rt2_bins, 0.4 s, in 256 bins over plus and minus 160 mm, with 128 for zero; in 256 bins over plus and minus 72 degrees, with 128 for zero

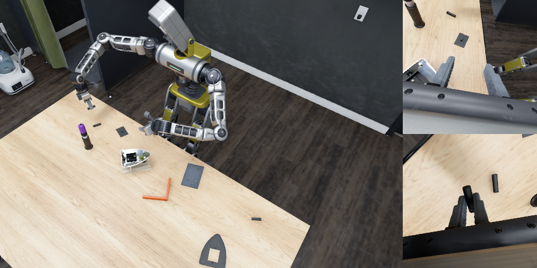R 420 -424 853, -2 21 -98, 41 89 18, 14. L 406 25 971, -13 -78 -62, -99 17 -1, 55. Base. Camera 1165 852 2222, -55 -34 -76, -58 82 5

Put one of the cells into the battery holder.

0 129 198 150 141 127 136 230 144 59 120 101 147 132 107 128 128 128
